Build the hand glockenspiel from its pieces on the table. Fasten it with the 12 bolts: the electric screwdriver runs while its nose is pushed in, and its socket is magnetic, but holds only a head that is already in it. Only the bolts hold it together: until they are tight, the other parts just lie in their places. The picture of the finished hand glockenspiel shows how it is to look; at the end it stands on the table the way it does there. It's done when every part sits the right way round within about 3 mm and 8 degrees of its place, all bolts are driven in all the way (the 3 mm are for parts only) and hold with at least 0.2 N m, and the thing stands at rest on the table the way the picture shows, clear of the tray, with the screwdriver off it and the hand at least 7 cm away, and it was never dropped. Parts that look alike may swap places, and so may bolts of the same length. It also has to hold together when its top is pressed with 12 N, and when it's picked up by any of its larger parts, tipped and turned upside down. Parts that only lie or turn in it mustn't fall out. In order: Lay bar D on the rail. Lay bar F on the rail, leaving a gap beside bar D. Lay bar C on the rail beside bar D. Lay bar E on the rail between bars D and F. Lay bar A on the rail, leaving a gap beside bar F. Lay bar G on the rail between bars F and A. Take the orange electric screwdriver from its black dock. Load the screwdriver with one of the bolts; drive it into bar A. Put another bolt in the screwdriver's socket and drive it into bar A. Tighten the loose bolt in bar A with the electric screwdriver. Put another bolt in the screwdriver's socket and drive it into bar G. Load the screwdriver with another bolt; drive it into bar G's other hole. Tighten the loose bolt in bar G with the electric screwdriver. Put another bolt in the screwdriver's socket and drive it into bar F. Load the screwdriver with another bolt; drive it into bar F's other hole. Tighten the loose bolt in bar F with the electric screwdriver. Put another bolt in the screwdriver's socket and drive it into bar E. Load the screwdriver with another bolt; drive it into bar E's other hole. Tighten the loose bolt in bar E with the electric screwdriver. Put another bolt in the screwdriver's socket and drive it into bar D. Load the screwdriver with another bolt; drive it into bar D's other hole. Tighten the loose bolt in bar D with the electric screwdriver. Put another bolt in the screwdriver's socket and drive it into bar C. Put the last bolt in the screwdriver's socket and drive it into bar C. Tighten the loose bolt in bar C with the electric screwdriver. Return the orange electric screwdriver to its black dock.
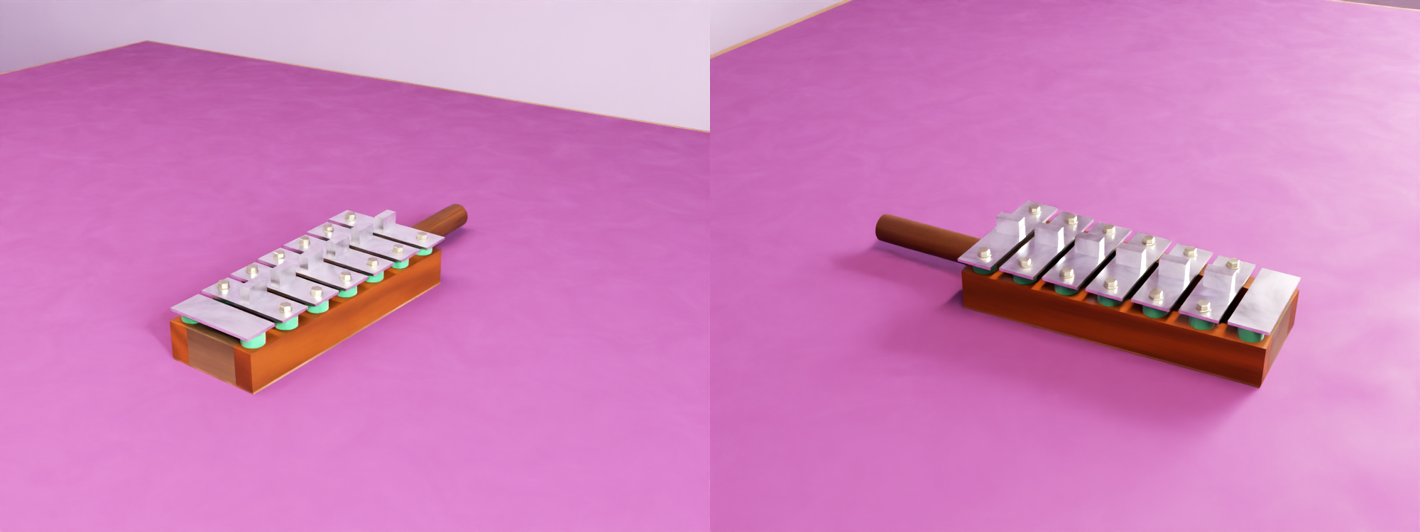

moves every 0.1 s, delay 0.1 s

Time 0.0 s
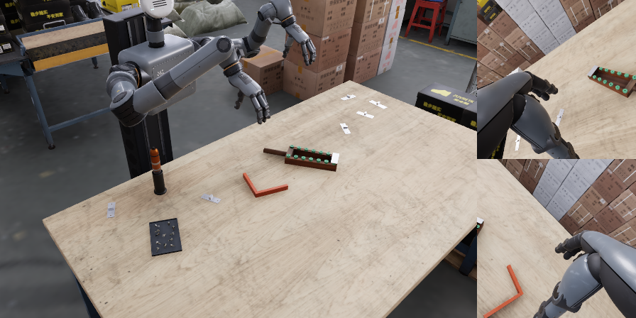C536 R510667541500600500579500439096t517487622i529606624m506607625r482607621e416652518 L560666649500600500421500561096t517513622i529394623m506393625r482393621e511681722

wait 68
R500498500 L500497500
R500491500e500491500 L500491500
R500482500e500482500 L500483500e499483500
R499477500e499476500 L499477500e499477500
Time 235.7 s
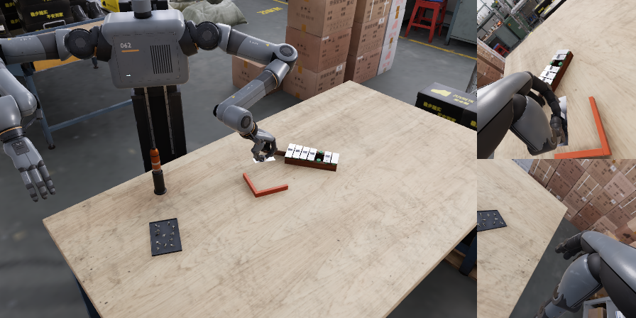C536 R357685470500600500564500423096t517487622i529606623m506607625r482607621e294626564 L522714539499600500423499437000t517464607i525446609m506455565r487458558e540647601

hold
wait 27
L504499502500501500500
L510499504500504500500
L518500508500508500500
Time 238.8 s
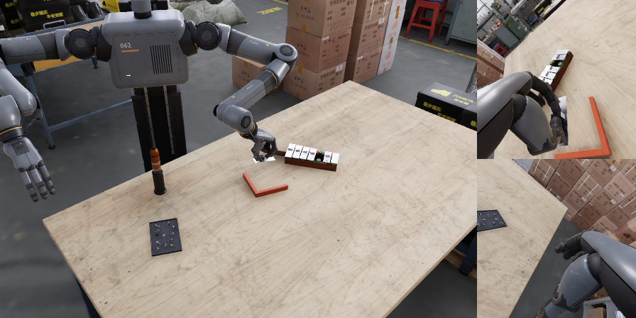C536 R357685470500600500564500423096t517487622i529606623m506607625r482607621e294626564 L523714539499600500422499438000t517464607i525446609m506455565r487458558e541646603

L525500511500511499500
L530500513500514499500
L534499514500516500500
L533499513500515500500
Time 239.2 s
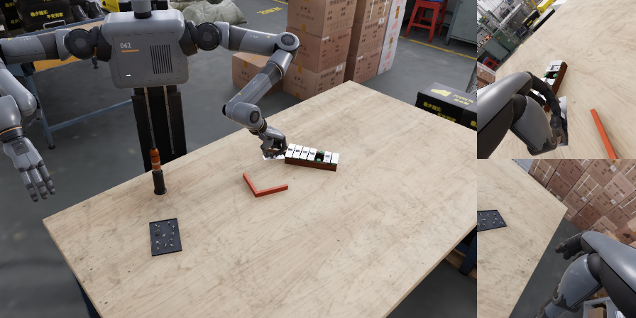C536 R357685470500600500564500423096t517487622i529606623m506607625r482607621e294626564 L535714544500600500412500453000t517464608i525446609m506455565r487458558e543633612

L529500512500513500500
L522500509500510500500
L515499506499507499500
L508499503
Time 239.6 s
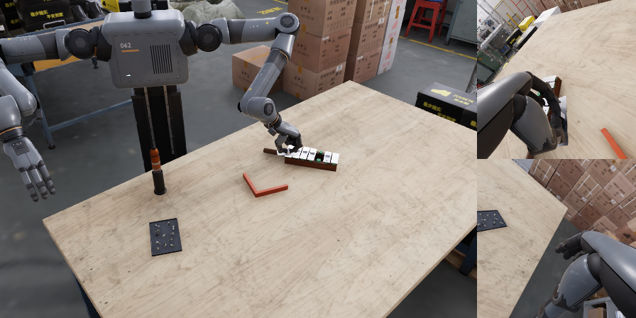C536 R357685470500600500564500423096t517487622i529606623m506607625r482607621e294626564 L546714549500600500405500470000t517464607i525446609m506455565r487458558e543621617

L502499501500501500500
hold
L500500500
hold
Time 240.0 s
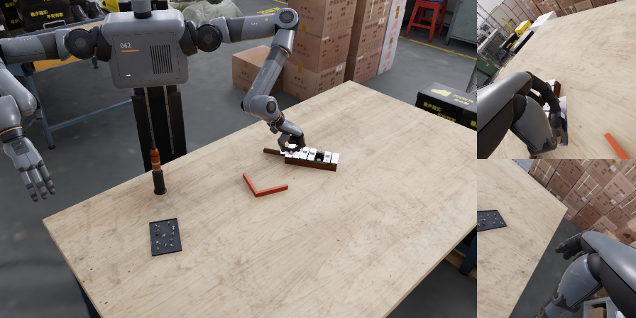C536 R357685470500600500564500423096t517487622i529606623m506607625r482607621e294626564 L547714549500600500404500472000t517464607i525446609m506455565r487458558e543620618

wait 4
Le500505503
Le501511506
Le501516509
Le500522512
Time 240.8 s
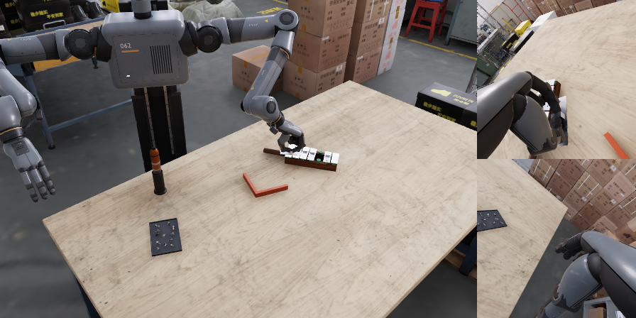C536 R357685470500600500564500423096t517487622i529606623m506607625r482607621e294625564 L547714549500600500404500472000t517464607i525446609m506455565r487458558e543624620

Le498528514
Le497531514
Le495536515
Le492540515
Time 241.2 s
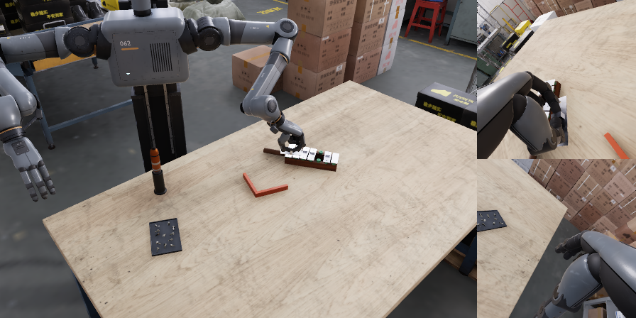C536 R357686470500600500564500423096t517487622i529606623m506607625r482607621e294626564 L547714549500600500404500472000t517464607i525446609m506455565r487458558e541638626

Le489542513
Le486543511
Le483542509
Le480541507
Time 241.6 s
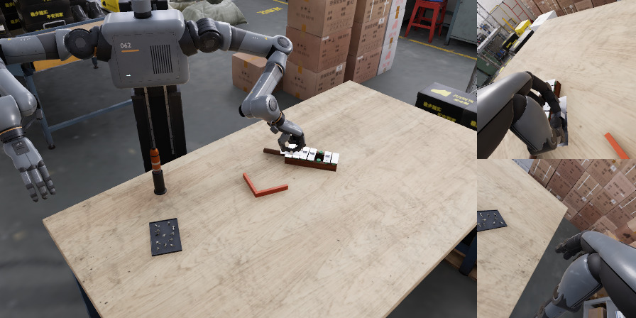C536 R357685470500600500564500423096t517487622i529606623m506607625r482607621e294626564 L547714549500600500404500472000t517464607i525446609m506455565r487458558e535656632

Le479539504
Le485526502
hold
hold
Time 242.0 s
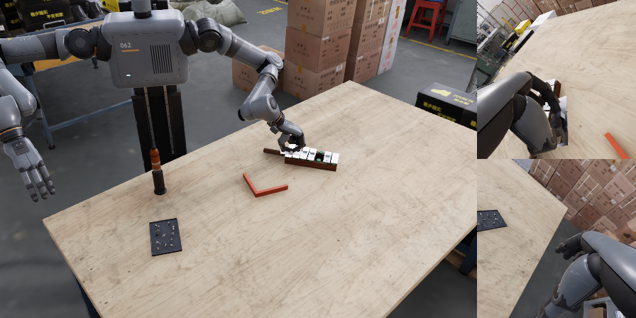C536 R357685470500600500564500423096t517487622i529606623m506607625r482607621e294626564 L547714549500600500404500472000t517464607i525446609m506455565r487458558e529668633

hold
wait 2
Lt500497499
hold
hold
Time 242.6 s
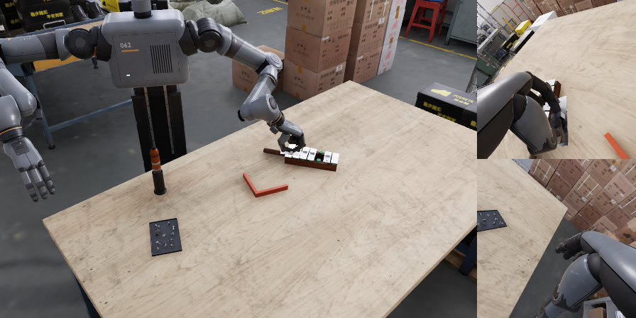C536 R357685470500600500564500423096t517487622i529606623m506607625r482607621e294626564 L547714549500600500404500472000t517464608i525446609m506455565r487458558e529667633

hold
hold
hold
hold
hold
hold
Lt501497499
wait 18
Lt502497499
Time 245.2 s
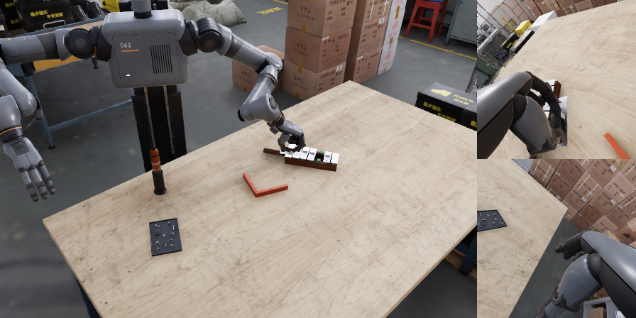C536 R357685470500600500564500423096t517487622i529606623m506607625r482607621e294626564 L547714549500600500404500472000t517464608i525446609m506455565r487458558e529667633

hold
hold
hold
hold
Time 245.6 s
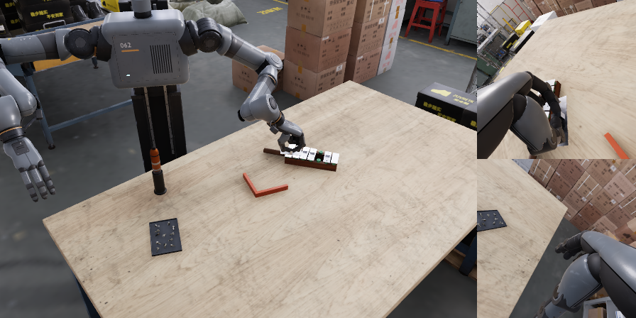C536 R357685470500600500564500423096t517487622i529606623m506607625r482607621e294626564 L547714549500600500404500472000t517465608i525446609m506455565r487458558e529667633

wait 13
Lt501497499
hold
hold
hold
hold
hold
hold
L500500501
L501500503500503500500
L503500506500507500500
L504500510500510500500
L505500513500513500500
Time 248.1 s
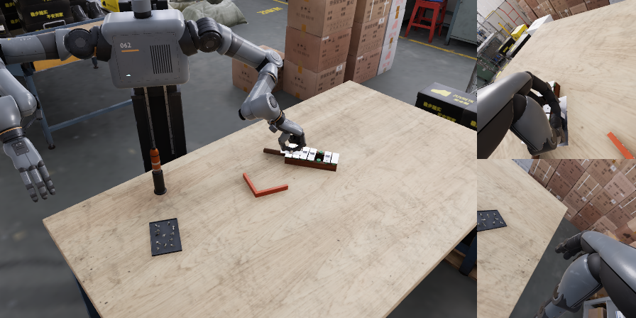C536 R357685470500600500564500423096t517487622i529606623m506607625r482607621e294626564 L548714552500600500402500480000t517465608i525446609m506455565r487458558e530664638

L507500516500517500500
L508500519499520500500
L508500520499521500500
L508500520500521500500
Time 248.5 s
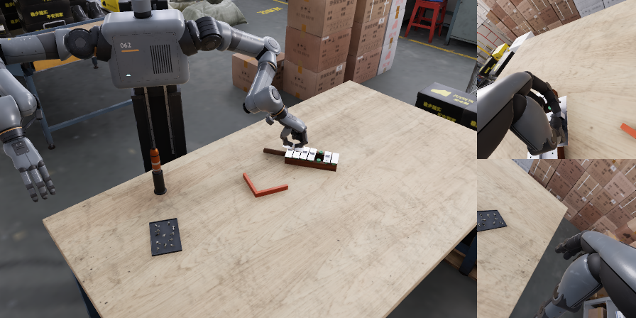C536 R357685470500600500564500423096t517487622i529606623m506607625r482607621e294626564 L552714560500600500400500509000t517465608i525446609m506455565r487458558e527655653

L509500520500521500500
L509500519500521500500e480484532
L509500519500521500500e474495530
L509500520499521500500e471502528
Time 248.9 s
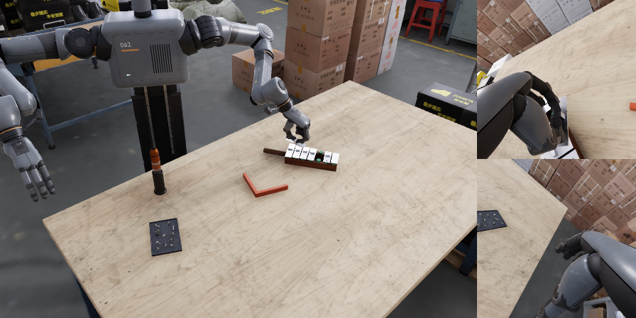C536 R357685470500600500564500423096t517487622i529606623m506607625r482607621e294626564 L556714568500600500409500541000t517465608i525446609m506455565r487458558e518648666

L509500521499521500500e472502525
L510500520500521500500e476499519
L511501518500521500500e482496514
L512503516500522500500e490493510
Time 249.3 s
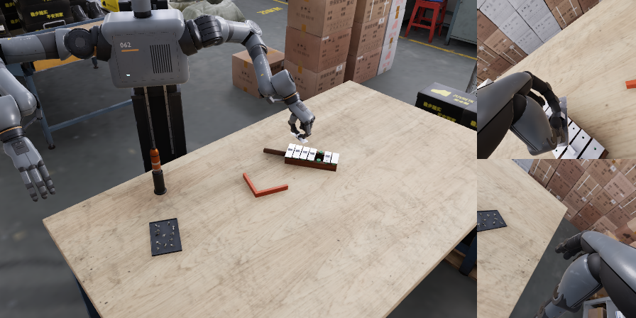C536 R357685470500600500564500423096t517487622i529606623m506607625r482607621e294626564 L560714577500600500427500568000t517465608i525446609m506455565r487458558e508648675

L514504514500521500500e497491505
L516505511500521500500t500496499e504489500
L520507507500521499500e512491495
L524510503500521500500e517498489
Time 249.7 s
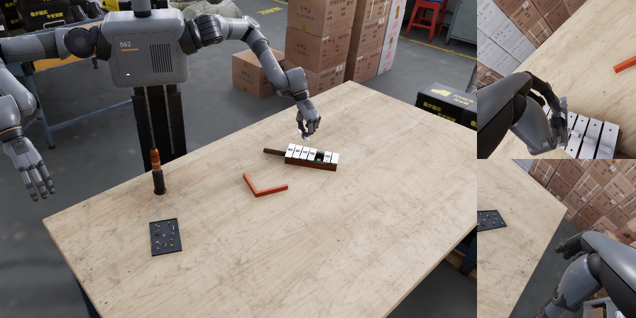C536 R357685470500600500564500423096t517487622i529606623m506607625r482607621e294626564 L567717582500600500452500588000t517464608i525446609m506455565r487458558e510644675

L528512498500522500500t501497498e520510482
L530514493500521500500e519522475
L529515492500519500500e518526472
L525515492500517500500
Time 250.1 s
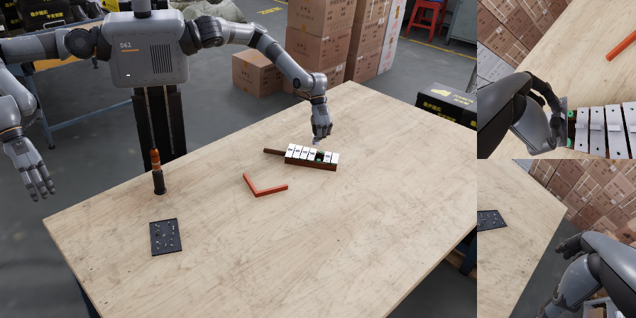C536 R357685470500600500564500423096t517487622i529606623m506607625r482607621e294626564 L580723580500600500481500598000t517464607i525446609m506455565r487458558e518651665

L518518494500512500500
L511519496500507499500
L505518499
L502514501
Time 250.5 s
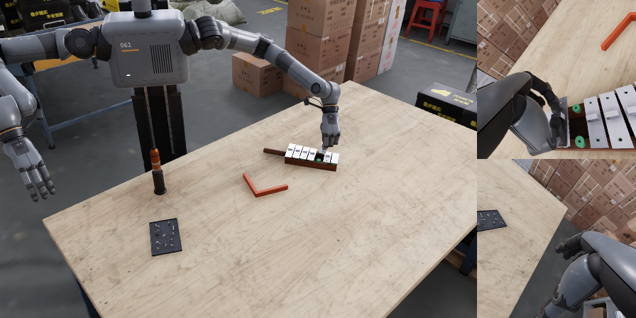C536 R357685470500600500564500423096t517487622i529606623m506607625r482607621e294626564 L586731578500600500493500600000t517464607i525446609m506455565r487458558e523657657

L500507501
hold
hold
hold
hold
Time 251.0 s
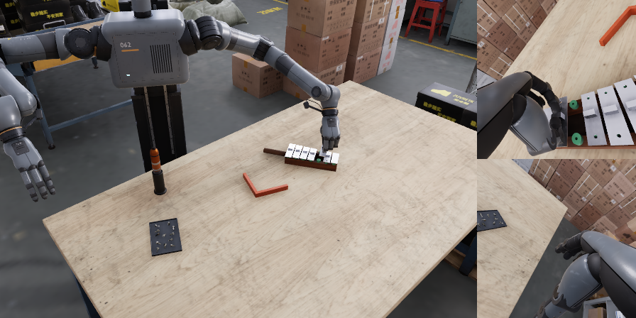C536 R357685470500600500564500423096t517487622i529606623m506607625r482607621e294626564 L586733578500600500493500600000t517464607i525446609m506455565r487458558e522658657

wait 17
Lt502497499
hold
hold
hold
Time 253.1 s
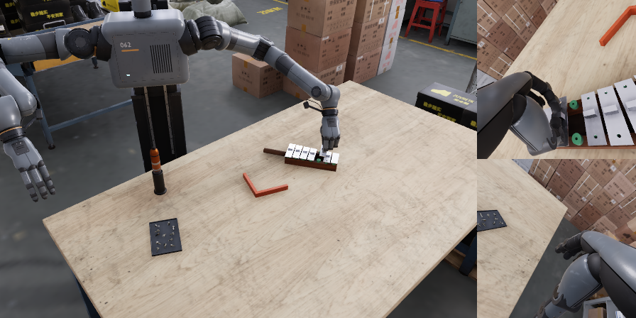C536 R357685470500600500564500423096t517487622i529606623m506607625r482607621e294626564 L586733578500600500493500600000t517465607i525446609m506455565r487458558e522658657

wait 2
L498501500t501497499
L494505501500499500500m500500501r500500501
L491508501501498500500i500503498
L492510500501498500500m500501502
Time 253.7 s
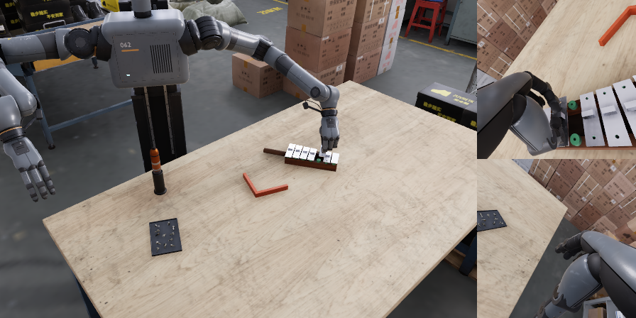C536 R357685470500600500564500423096t517487622i529606623m506607625r482607621e294626564 L584735578500600500492500600000t517465607i525446609m506455565r487458558e521658658

L495511500t501498499i500502499r500501501
L498509500m500501502
L500506500r500501502
L500504500499502500500
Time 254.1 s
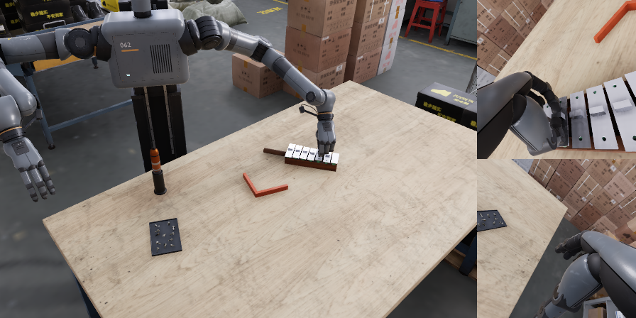C536 R357685470500600500564500423096t517487622i529606623m506607625r482607621e294626564 L582739578500600501491499600000t517465607i525446609m506456567r487459559e521660657

L500503500500504500500
L500502500500506500500m500500501
L500501500500508500500t500498499
L500501500500508500500
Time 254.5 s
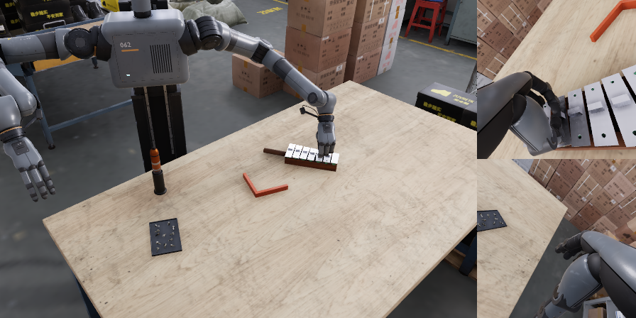C536 R357685470500600500564500423096t517487622i529606623m506607625r482607621e294626564 L582740578500600500498500600000t518465607i525446608m506456568r487459561e521661656

L500501499500507500500
L500501499500505500500
L500500500500504500500
hold
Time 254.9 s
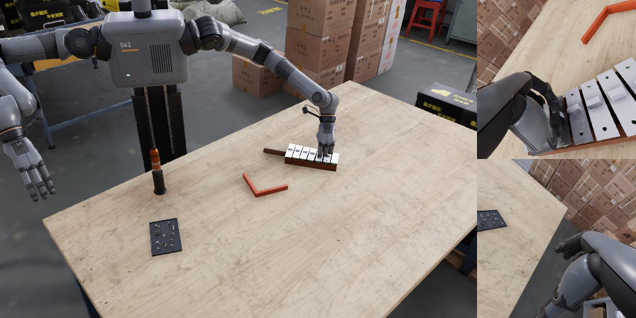C536 R357685470500600500564500423096t517487622i529606623m506607625r482607621e294626564 L582740578500600500507500600000t517465607i525446608m506456569r487459561e522661654

hold
hold
hold
hold
hold
L500500500
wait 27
Lt500499500i500501500
Lt500501500i500499500
hold
Lt500502500i500498500
Lt500504500i501493500m500500503r500500502
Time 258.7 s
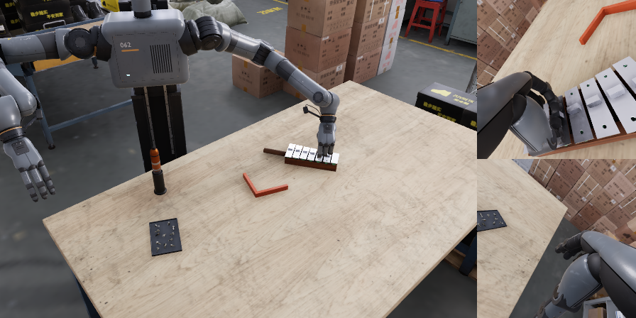C536 R357685470500600500564500423096t517487622i529606623m506607625r482607621e294626564 L582740578500600500509500600000t517466607i525445608m506456569r487459561e522661654

Lt500503500m500500504r500501504
Lm500500505r500501505
hold
hold
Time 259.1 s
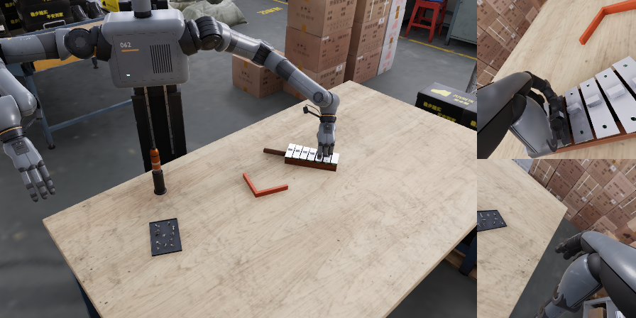C536 R357685470500600500564500423096t517487622i529606623m506607625r482607621e294626564 L582740578500600500509500600004t517468607i525439608m506456574r487460566e522661654

Lm500500501
L500497500r500500501
L500492500
L501487500
L503485500
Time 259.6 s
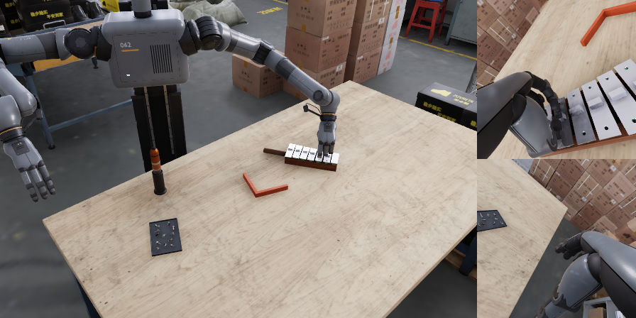C536 R357685470500600500564500423096t517487622i529606623m506607625r482607621e294626564 L582737578500600500509500600004t517469607i525439608m506457575r487460567e523660655

L506483500
L509480499
L510480499e507489499
L508484499
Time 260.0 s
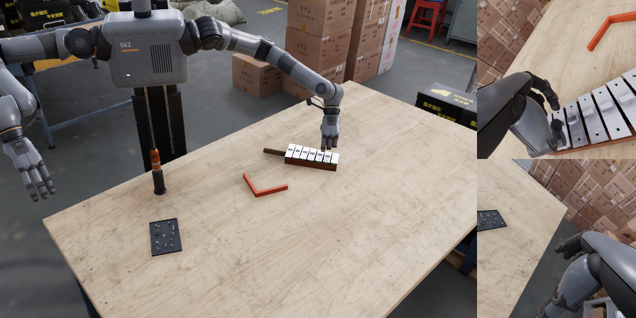C536 R357685470500600500564500423096t517487622i529606623m506607625r482607621e294626564 L586729577500600500509500600004t517469607i525439608m506457575r487460567e525656655

L505490500
hold
L500500500
hold
hold
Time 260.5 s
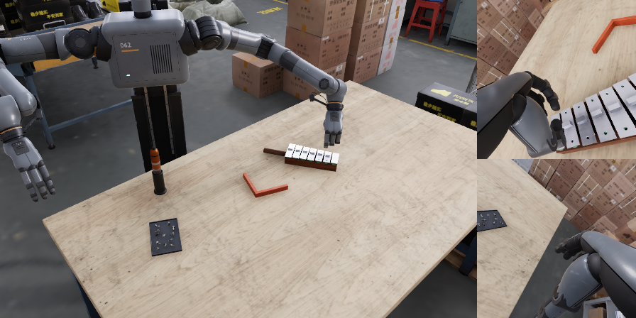C536 R357685470500600500564500423096t517487622i529606623m506607625r482607621e294626564 L587726577500600500509500600004t517469607i525439609m506457575r487460567e525655655

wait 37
Lt500500501i500499502
Lt500505506i500492509m500499508
Lt500516514i502476516m500490529
Lt500533515i503467514m500463546
Lt500537509i503466505m500440540
Lt500527501i502481499m500454521
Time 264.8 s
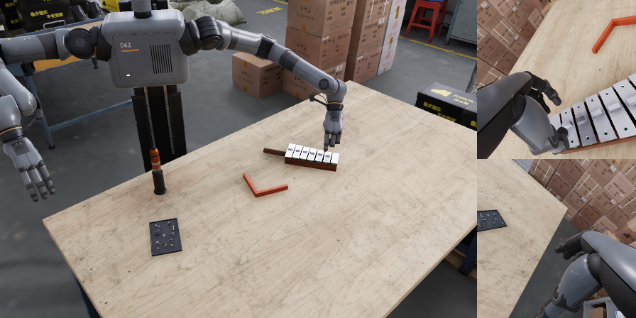C536 R357685470500600500564500423096t517487622i529606623m506607625r482607621e294626564 L587726577500600500509500600053t517492623i528409626m506437615r487460567e525655655

Lt500513498i501490497m500473502
Lt500505499m500488499
Lm500492499
Li500499500
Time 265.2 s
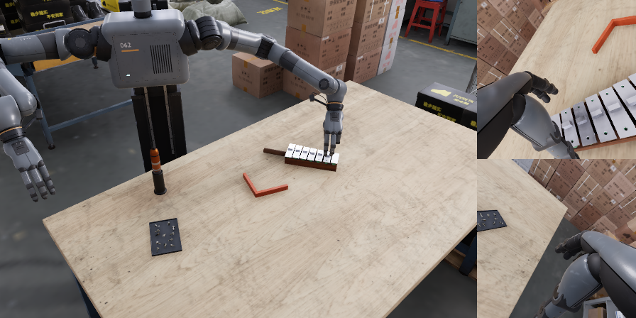C536 R357685470500600500564500423096t517487622i529606623m506607625r482607621e294626564 L587726577500600500509500600096t516512622i529394623m506395625r487460567e525655655

hold
hold
hold
hold
hold
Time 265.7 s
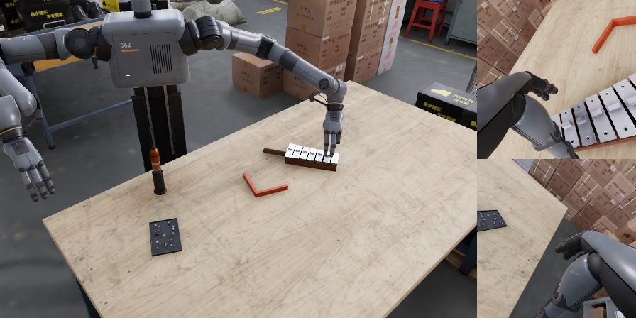C536 R357685470500600500564500423096t517487622i529606623m506607625r482607621e294626564 L587726577500600500509500600096t516513622i529394623m506393625r487460567e525655655

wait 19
L498499499t500499500i500501500m500501500
L493497497500502500500
L486495493500505500500t500497501i500502501m500503500
L478492489500508500500m500502500
L470489486500510500500t500496502i500504501m500504500
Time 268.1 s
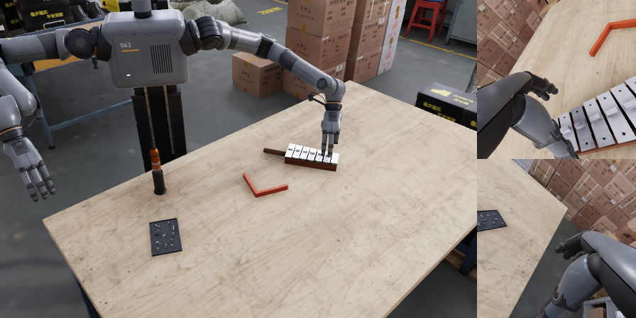C536 R357685470500600500564500423096t517487622i529606623m506607625r482607621e294626564 L583725575500600500514500599096t517511622i529395624m506395624r487460567e525654656

L464487483500513501500t500495501i500505501m500501500
L459486480500515501500t500490503i500507502m500504501r500499498e502492503
L458485479500515500500t500481503i499511502m500509501r500500497
L458484479500515500500t500479503i499511502m500511501r500500497
